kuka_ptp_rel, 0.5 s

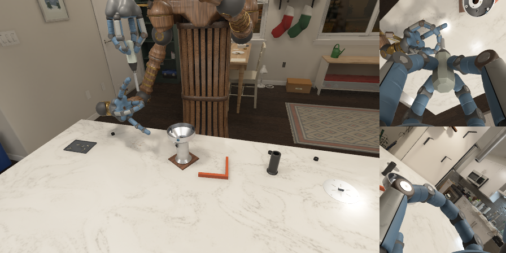R joints 88 23 -76 107 121 -71 18, 620 -210 1030, 33 91 23, 94 -34 0, 0, tips 0 -8 163, 131 0 169, 0 8 163, -132 0 168. L joints -4 110 -77 69 104 -108 -10, 622 -201 1286, 1 0 -100, -4 100 0, 27, tips 0 23 177, 22 -1 177, -3 -24 177, -25 2 177. Torso joints 288. Base. Camera 1384 189 1434, -83 -18 -53, -19 98 -5

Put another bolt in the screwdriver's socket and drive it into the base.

R: PTP_REL {A1 0.11, A2 -0.13, A3 -0.11, A4 -0.16, A5 -0.06, A6 -0.14, A7 -0.20}
L: PTP_REL {A1 0.04, A2 -2.15, A3 -2.40, A4 2.77, A5 -1.44, A6 3.30, A7 14.18}
L: GRIP(11.8)
SET_torso({t1 2.0})
